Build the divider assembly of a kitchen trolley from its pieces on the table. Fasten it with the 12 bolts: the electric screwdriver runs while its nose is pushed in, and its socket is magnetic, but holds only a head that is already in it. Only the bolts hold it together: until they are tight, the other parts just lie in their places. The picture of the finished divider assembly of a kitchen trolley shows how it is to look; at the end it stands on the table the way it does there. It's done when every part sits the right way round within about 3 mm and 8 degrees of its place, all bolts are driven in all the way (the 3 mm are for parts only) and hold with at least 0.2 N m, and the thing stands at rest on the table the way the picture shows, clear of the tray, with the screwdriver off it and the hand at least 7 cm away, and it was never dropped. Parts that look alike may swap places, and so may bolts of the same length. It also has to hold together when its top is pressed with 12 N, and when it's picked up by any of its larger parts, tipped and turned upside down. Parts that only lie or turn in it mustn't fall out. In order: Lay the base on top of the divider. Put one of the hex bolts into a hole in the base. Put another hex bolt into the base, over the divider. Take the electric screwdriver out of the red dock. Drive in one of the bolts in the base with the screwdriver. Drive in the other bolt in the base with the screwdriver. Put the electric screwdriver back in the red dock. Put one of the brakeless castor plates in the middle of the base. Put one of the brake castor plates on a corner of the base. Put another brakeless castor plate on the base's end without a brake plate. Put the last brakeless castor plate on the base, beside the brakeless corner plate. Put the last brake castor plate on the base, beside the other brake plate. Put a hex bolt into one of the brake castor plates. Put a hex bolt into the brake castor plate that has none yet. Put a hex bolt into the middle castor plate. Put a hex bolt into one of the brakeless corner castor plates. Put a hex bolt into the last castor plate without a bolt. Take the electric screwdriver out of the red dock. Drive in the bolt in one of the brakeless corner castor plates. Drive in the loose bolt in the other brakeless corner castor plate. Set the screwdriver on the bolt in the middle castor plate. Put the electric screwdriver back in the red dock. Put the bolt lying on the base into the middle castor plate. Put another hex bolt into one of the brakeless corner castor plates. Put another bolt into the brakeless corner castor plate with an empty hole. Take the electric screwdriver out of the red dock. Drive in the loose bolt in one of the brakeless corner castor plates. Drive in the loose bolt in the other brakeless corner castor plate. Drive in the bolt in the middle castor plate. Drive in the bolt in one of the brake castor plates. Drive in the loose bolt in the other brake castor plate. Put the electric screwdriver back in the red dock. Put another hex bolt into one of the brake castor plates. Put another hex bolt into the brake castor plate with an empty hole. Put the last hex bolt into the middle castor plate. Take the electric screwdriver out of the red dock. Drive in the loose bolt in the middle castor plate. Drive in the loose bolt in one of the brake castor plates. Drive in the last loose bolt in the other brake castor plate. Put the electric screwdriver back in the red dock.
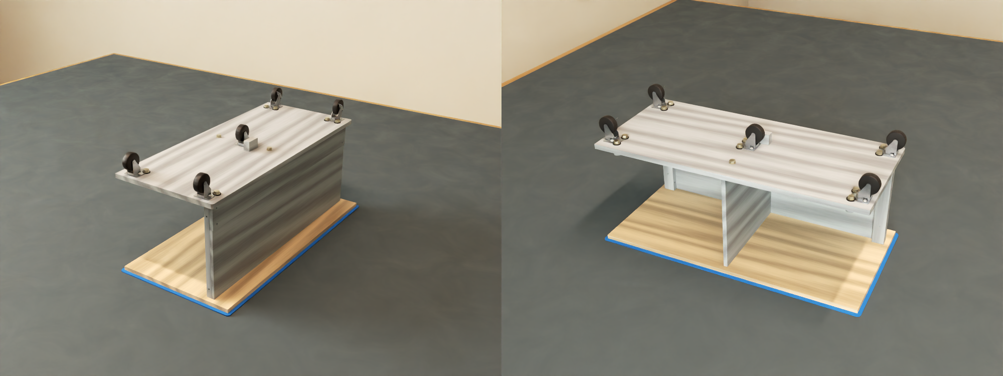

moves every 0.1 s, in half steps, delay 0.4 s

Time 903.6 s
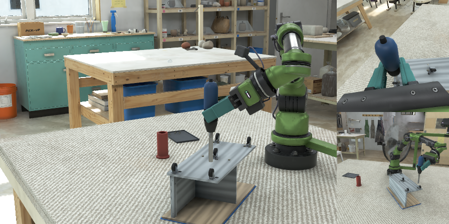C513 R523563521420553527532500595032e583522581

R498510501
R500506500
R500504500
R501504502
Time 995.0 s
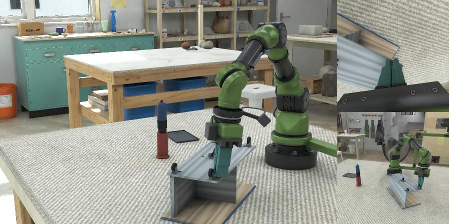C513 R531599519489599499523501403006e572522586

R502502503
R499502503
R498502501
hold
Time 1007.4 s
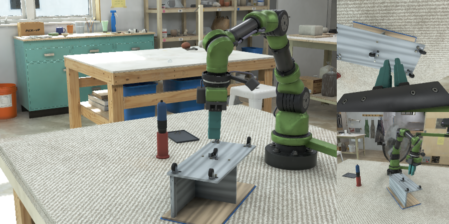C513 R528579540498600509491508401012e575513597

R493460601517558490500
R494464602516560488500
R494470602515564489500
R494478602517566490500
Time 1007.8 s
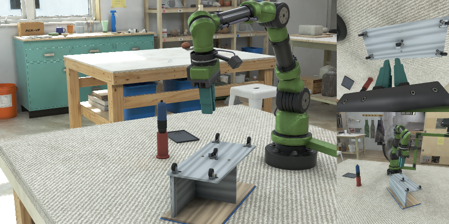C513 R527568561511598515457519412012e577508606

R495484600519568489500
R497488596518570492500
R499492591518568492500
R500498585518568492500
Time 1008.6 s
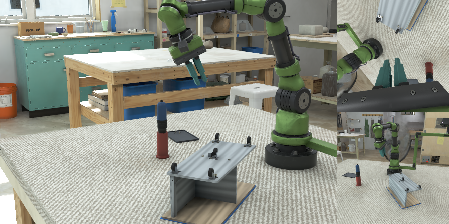C513 R525557605541590511410542493012e576505618

R503510574519568494500
R502510572520568495500
R504508571519566496500
R505508573519566496500
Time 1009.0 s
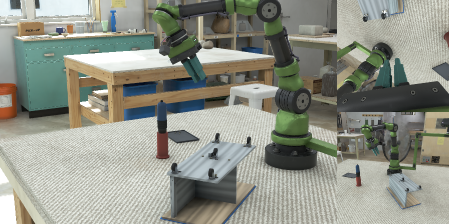C513 R526558623549587499422544545012e575504622

R503512574520568498500
R503514574520568498500
R503516574520568498500
R501522578521568500500
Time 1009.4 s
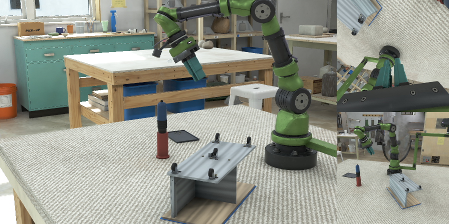C513 R526560639549586485459537583012e573505626

R497530583521566500500
R494542586521566500500
R491550588521564500500
R487558586519560501500
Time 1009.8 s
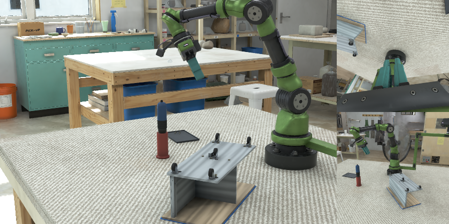C513 R527563655540588474509524597012e570506628

R484566581517554502500
R482572577514548501500
R479576576514542501500
R476580571514536501500
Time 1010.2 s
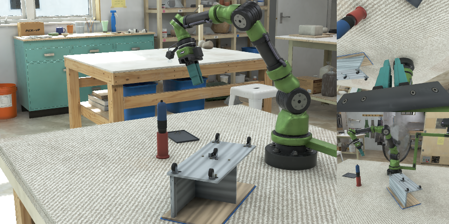C513 R526572674526592471556510582012e560511631

R474582568513532502500
R472582564511530503500
R472584560509528504500
R472582555509524504500
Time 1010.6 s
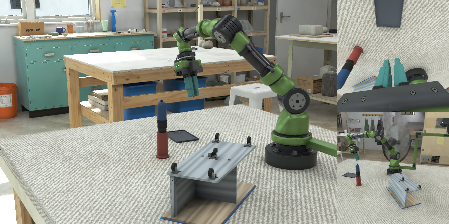C513 R523588692515595473583502556012e545523637

R472578553506520503500
R475568544506516503500
R479558535505512501500
R483546526504508502500
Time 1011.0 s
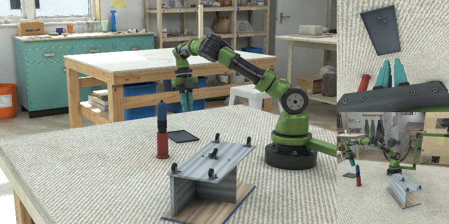C513 R517606707508597478594500534012e535538646

R486536520502506503500
R491522512
hold
hold
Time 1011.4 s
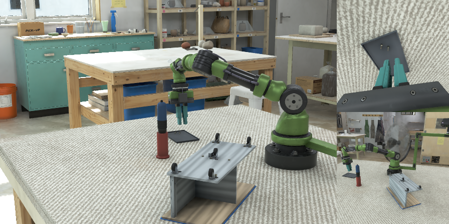C513 R512621717505598482598499521012e531551654

hold
hold
hold
hold
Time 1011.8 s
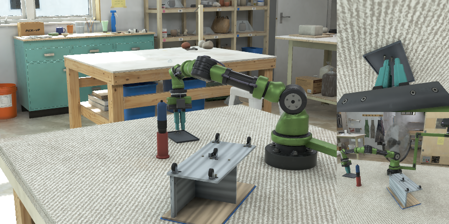C513 R510626720503598482598500518012e530555657

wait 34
R500500500500500500503
R499504498502502499500
R500512496
R501514497500502500495
R501510497
R502506499
hold
R503502501
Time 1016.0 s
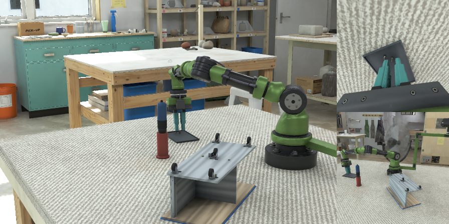C513 R510627720503599483598500518015e530555656

hold
R500502500
R500504500
R500506500
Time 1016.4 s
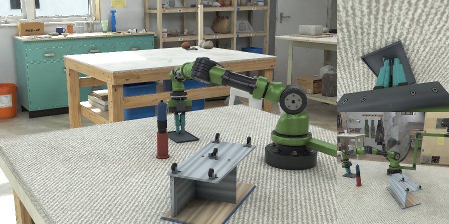C513 R511628719503598483599500517010e530556656

hold
R500502500
R500502500500500500490
hold
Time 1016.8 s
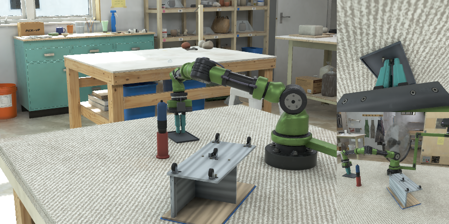C513 R511629719503598483599500517010e530556656

hold
hold
hold
hold
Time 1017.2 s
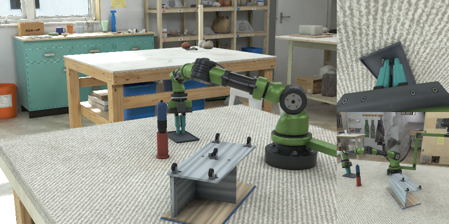C513 R511630719503598483599500517010e529556656

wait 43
R500498500
R500496500
R498490501
R500484500500498500500
R504472486497486502500
R507460468494470506500
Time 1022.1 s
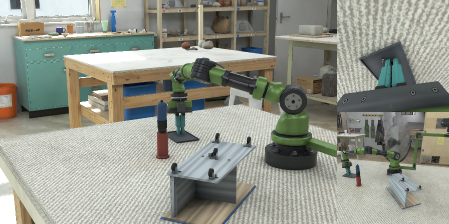C513 R511629719503598483599500517006e529556656

R512450452492454507500
R515442441489442509500
R515436434487436510500
R516438431485432511500
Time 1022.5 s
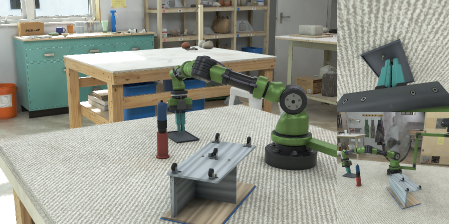C513 R511626718503598482598501521006e530553655

R516444431484430512500
R514448432484430512500
R514454432484432512500
R513458435483432514500
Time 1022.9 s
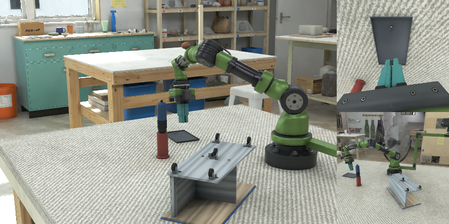C513 R514613706504597477581510558006e535538647

R512464436481432515500
R512468436481432515500
R511470438481432515500
R509472439481434515500
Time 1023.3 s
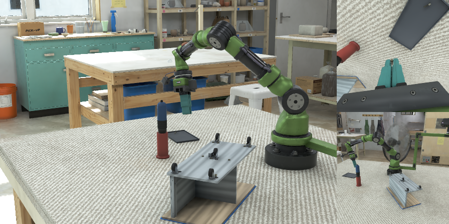C513 R517602691509595470539524589006e545524641

R508476438482434517500
R508480438482434517500
R507480440481434515500
R507482443479432516500
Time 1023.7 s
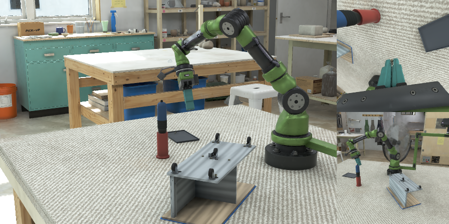C513 R520594677515592464486538591006e554515639

R507484443479432516500
R506484441479434516500
R506486441479436516500
R507486440479436516500
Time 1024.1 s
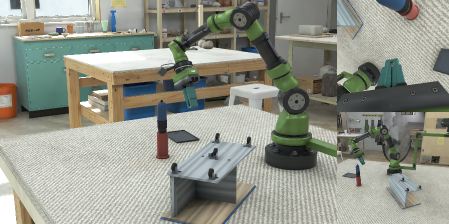C513 R521590663523589461439544566006e562510637

R506484439479434516500
R506484441480434518500
R506484441479434519500
R505482440478434517500
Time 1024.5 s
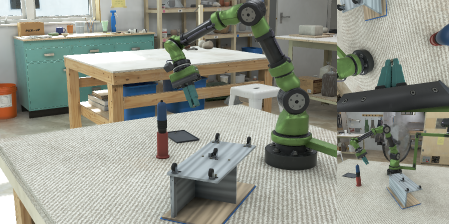C513 R523586650531587462411541520006e567507635

R505480440479434516500
R505480440480434518500
R505478440480436518500
R505476440479436516500
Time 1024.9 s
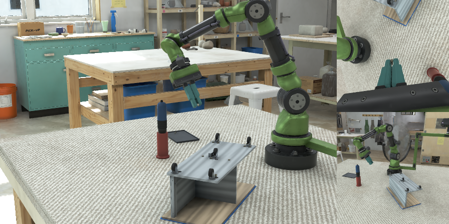C513 R524583637537586466409526467006e571505633

R505476437479434516500
R504476435480434518500
R503476434480436518500
R505476433480436518500
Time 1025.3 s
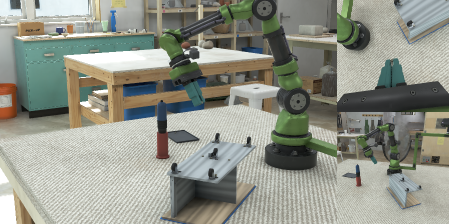C513 R525578623541587473435507424006e575504631

R503478434480434518500
R502482435479434516500
R502484435479434516500
R502486432480434518500
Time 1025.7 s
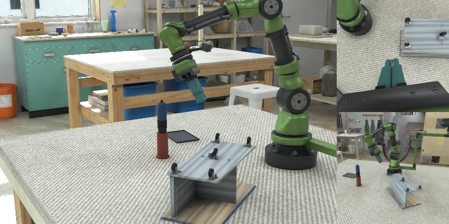C513 R526573609541589481481488403006e578503629

R502492432480434518500
R501498433479434516500
R502502432481434515500
R502508432482434517500
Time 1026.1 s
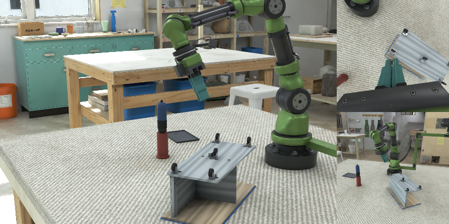C513 R527568594536592487533474409006e579503626

R501516433481434515500
R502522435481434515500
R500530436483434514500
R498536436483432514500
